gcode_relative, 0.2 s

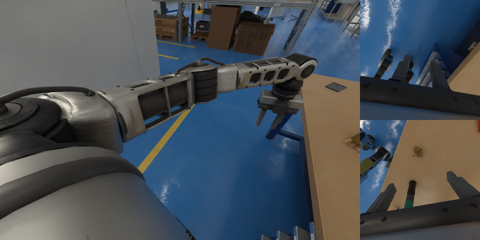R 378 -354 267, 0 0 -100, 82 -57 0, 108. L 576 50 134, -6 -6 -100, 38 -92 3, 42. Base. Head 42 45. Camera 100 54 502, 52 48 -71, 67 -74 0

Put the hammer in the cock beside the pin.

T1 G91 G1 X0.3 Y0.1 Z-0.2
T2 G91 G1 X0.0 Y-0.5 Z0.4
M100 (base) 0.0 0.0 -6.7
